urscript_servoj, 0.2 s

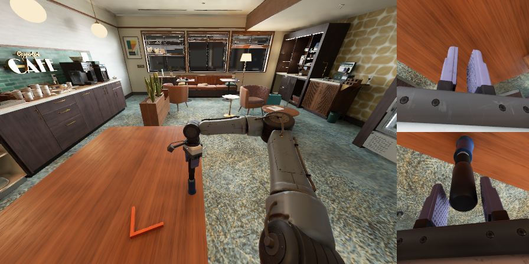R joints 27 106 -31 108 107 -81 -38, 351 -561 204, 1 9 -100, 73 -68 -5, 46. L joints 108 34 -110 63 108 -89 86, 659 301 253, 0 0 -100, -87 50 0, 17. Torso joints 228. Base. Head -74 29. Camera 185 -87 645, 24 -84 -48, -96 -27 0
servoj([0.4655, 1.8434, -0.5492, 1.8832, 1.8715, -1.4052, -0.6691]) # right
rq_move(130) # right
servoj([1.8930, 0.5873, -1.9112, 1.0922, 1.8807, -1.5561, 1.5055]) # left
rq_move(210) # left
set_torso([0.228])
set_base([0.000, 0.000, 0.0000])
set_head([-1.2949, 0.5017])

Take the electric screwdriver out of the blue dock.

rq_move(239) # right
set_base([0.000, 0.000, -0.0001])
